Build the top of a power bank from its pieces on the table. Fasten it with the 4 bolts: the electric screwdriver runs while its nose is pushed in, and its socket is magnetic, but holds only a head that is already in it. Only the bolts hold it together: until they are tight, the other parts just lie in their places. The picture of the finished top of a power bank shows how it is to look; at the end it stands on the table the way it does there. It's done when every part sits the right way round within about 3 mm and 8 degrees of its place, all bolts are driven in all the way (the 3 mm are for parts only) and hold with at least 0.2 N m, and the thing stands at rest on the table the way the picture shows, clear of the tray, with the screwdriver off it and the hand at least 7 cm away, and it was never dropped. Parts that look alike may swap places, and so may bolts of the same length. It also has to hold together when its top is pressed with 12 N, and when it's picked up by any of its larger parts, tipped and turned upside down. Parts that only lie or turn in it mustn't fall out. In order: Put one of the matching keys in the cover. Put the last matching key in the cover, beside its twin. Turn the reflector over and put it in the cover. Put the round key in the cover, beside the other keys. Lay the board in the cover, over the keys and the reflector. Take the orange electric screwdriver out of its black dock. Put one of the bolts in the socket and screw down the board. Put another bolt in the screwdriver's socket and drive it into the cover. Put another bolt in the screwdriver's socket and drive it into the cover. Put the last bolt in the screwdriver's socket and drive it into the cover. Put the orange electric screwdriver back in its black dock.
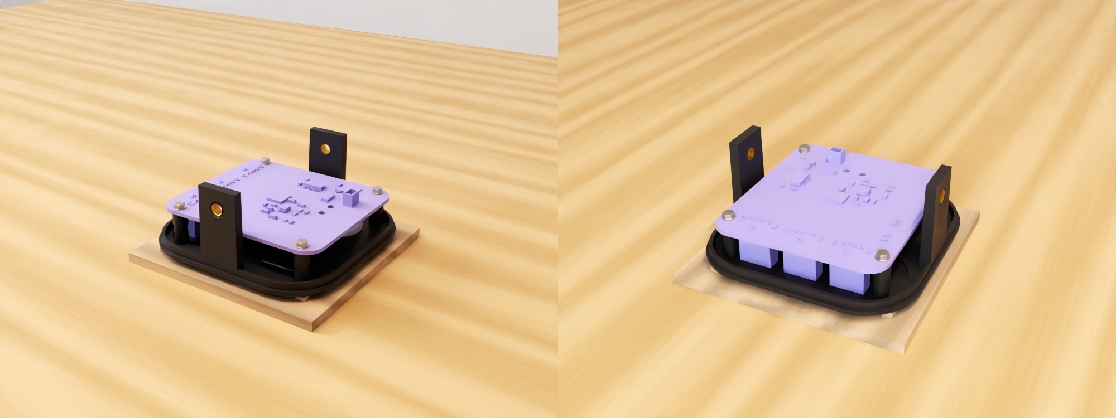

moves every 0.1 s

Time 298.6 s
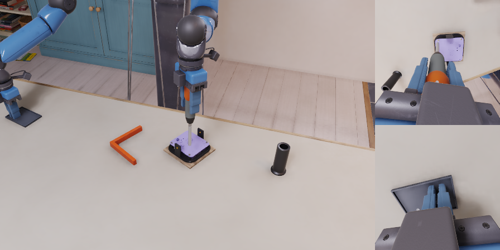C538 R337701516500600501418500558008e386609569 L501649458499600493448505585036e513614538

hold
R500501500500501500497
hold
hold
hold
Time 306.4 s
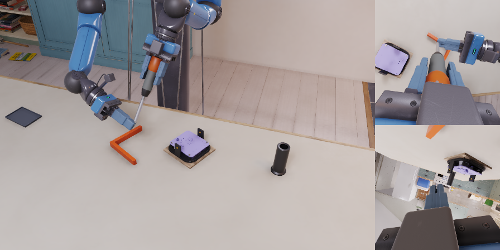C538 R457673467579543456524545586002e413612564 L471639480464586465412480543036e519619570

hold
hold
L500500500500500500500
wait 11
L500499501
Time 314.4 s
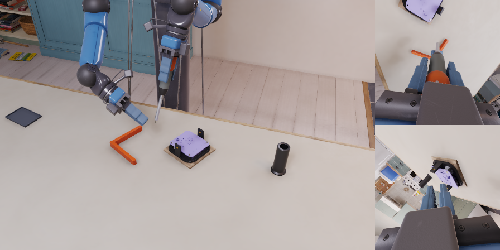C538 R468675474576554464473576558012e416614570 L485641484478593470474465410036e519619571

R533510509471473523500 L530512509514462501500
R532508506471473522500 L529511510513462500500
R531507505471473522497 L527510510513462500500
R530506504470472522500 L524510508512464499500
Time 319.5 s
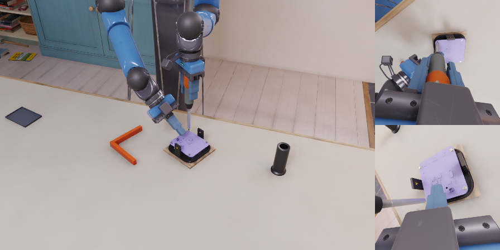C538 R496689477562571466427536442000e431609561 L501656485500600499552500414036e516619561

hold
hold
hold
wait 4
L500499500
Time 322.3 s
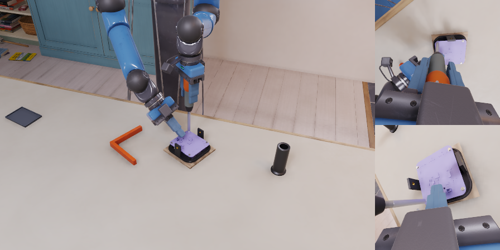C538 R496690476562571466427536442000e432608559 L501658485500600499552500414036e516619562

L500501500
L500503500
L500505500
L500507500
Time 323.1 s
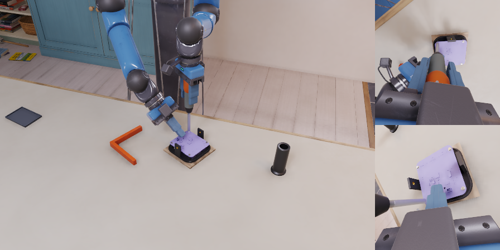C538 R496690476562571466427536441000e432608559 L501660485500600500552500414036e516619562

L500507500
hold
hold
hold
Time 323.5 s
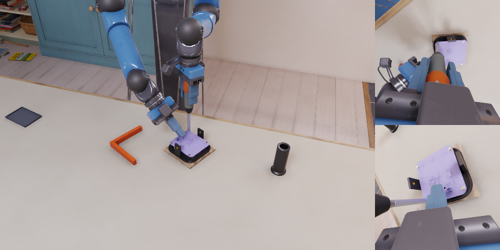C538 R496690476562571466427536441000e432608559 L501660485500600500552500414036e516619562

hold
L500507500
hold
hold
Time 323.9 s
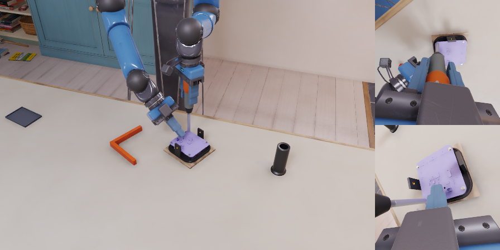C538 R496690476562571466427536441000e432608559 L501660485500600500552500414036e516619562

hold
L500507500
hold
hold
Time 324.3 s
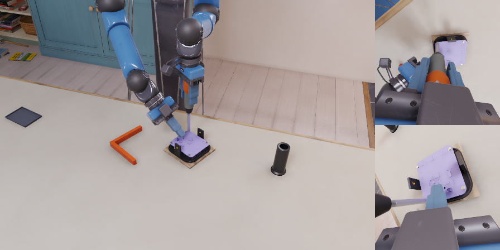C538 R496690476562571466427536441000e432608559 L501660485500600500552500414036e516619562

hold
L500507500
hold
hold
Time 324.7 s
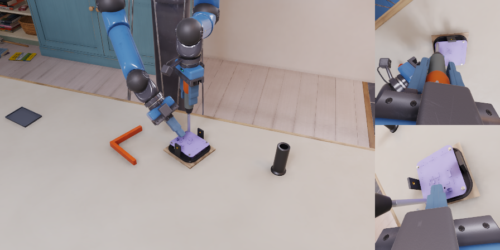C538 R496690476562571466427536441000e432608559 L501660485500600500552500414036e516619562

L500507500
hold
hold
L500507500
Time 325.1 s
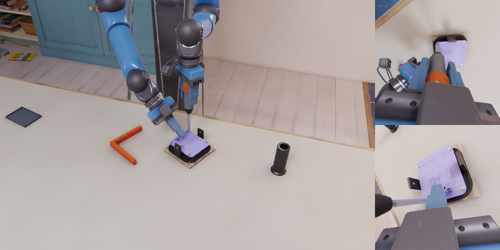C538 R496690476562571466427536441000e432608559 L501660485500600500552500414036e516619562

hold
hold
hold
hold
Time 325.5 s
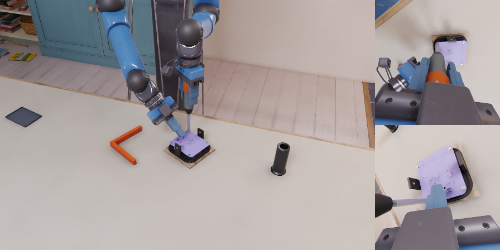C538 R496690476562571466427536441000e432608559 L501660485500600500552500415036e516619562

hold
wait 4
L500505500
L500503500
L501499500499500500500
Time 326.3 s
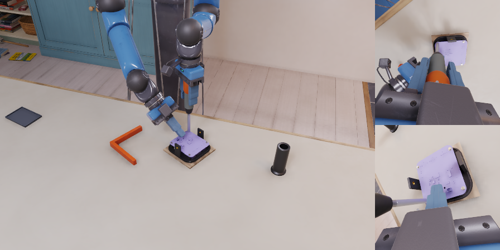C538 R496690476562571466427536442000e432608559 L501660485500600500552500414036e516619562

L501493502497500500500
L501488504495500501500
R500499500 L501481507494500501500
R500496500 L502478510493500501500
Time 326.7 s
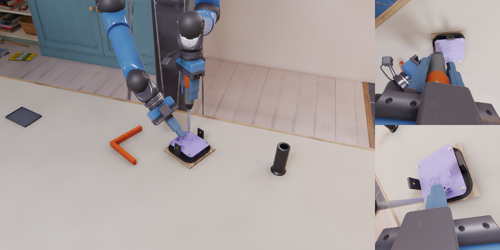C538 R496690476562571467427536442000e432608560 L502655487499600493552495415036e517619566

R500489500 L502481509493500501500
R500482501500500501507 L501486506495500501500
R495477499 L500492503
R488473496501500502516 L500497501499500500500
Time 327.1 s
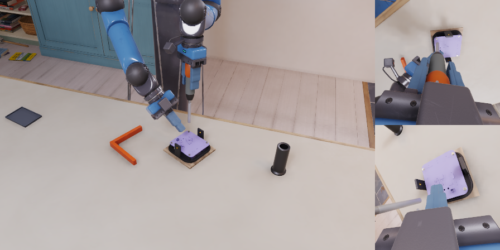C538 R496685476562571467427536442000e430610564 L502649490498599486552489415036e518619572

R476474493502501504500
R465476490503502506511
R458479488505503507500
R455481487505505508510
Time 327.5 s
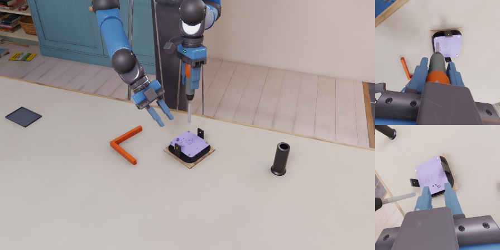C538 R481673472554578469422532446027e425612566 L502649490498599485552489415036e518618572

R454481486505506508500
R453481487505507509511
R453481487506508509500
R452481488506509509508
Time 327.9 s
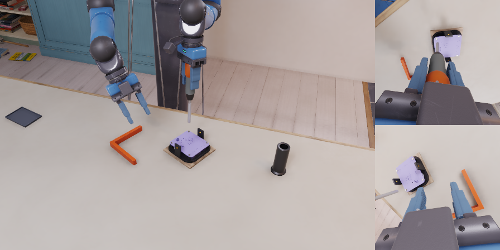C538 R460664467540586470414525457049e421611563 L502649490498599485552489415036e518618572

R451481488506509509500
R451481488506510509503
R452479489506511509500
R452479491506512509500
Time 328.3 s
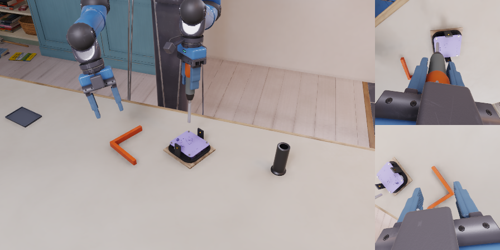C538 R439656462524593473405517473060e418609558 L502649490498599485552489415036e518618572

R452478492506513509500
R453478493506513508500
R454478495506513508500
R457478496506513507500
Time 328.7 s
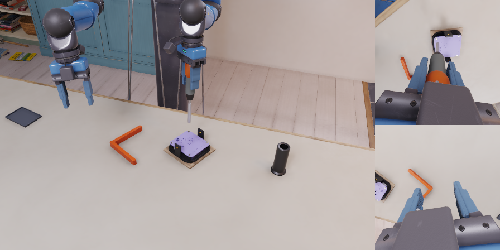C538 R418646459508597478400506493060e414605551 L502649490498599485552489415036e518618572

R466482497505511506500
R477487498503507504500
R488493499502504502500
hold
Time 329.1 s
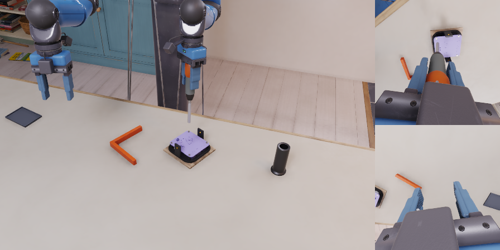C538 R407640458500599483400501505060e412602546 L502649490498599485552489415036e518618572

R500499500500500501500
hold
hold
R500498500 L499497500
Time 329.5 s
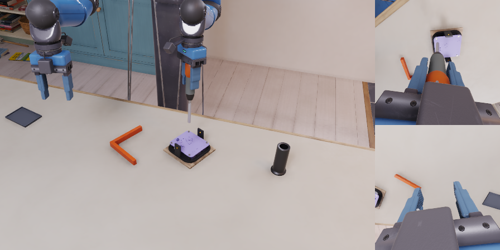C538 R407640458499599484400500505060e412602546 L502649490498599485552489415036e518618572

R500493500e500494500 L499492500e500493499
R500485500e500485501 L500484500e500485500
R500479501e500479501 L500479501e500478500
R500479501e500479501 L500478501e500478500
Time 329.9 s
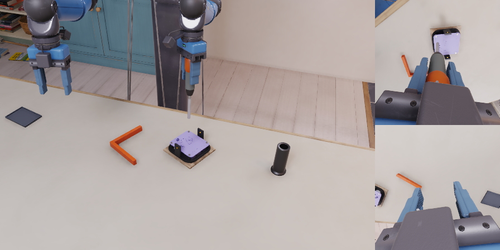C538 R407634458499599483400500505060e412596546 L502644489498599485552489415036e518613572

R500484501e500483501 L500482501e500483500
R500492501
L500497500
hold
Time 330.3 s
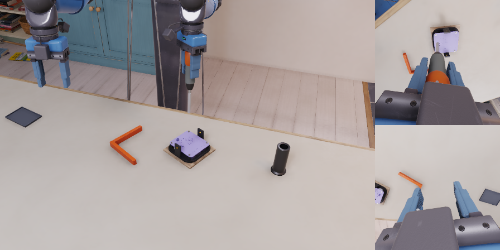C538 R407630459499599484400500505060e412592546 L502639490498599485552489415036e518609572

L500498500
hold
hold
hold
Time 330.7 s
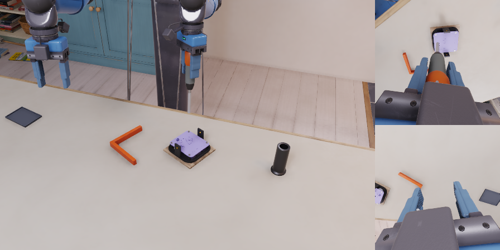C538 R407630458499599484400500505060e412592546 L502639490498599485552489415036e518609572

L503498499500501500500
L509498495501503499500
L519498489501507498500
L530498484501511497500
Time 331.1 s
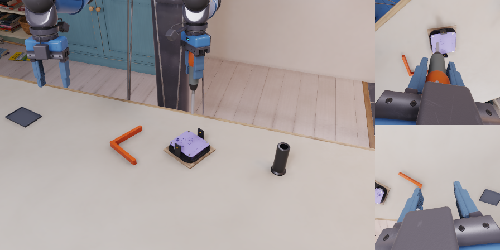C538 R407630459499599483400500505060e412592546 L506639487498599486547489412036e518609569

L538498480502515496500
R500499500 L542497477502518496500
L543497475502520496500
L543497475503521496500
